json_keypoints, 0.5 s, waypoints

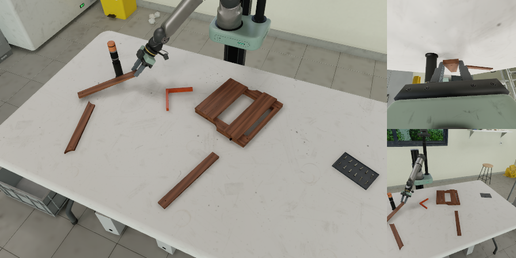R 671 -255 831, 51 -48 -72, 68 73 0, 35. Base. Camera 1635 544 1849, -57 -29 -77, -42 91 -3
{"arm": {"points": [610.7, -197.6, 917.1, 652.7, -274.9, 830.8, 690.3, -234.5, 830.6]}, "base": [0.0, 0.0, 0.000]}

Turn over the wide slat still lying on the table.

{"arm": {"points": [635.3, -54.2, 903.2, 681.9, -126.8, 817.1, 710.6, -96.0, 817.0]}}
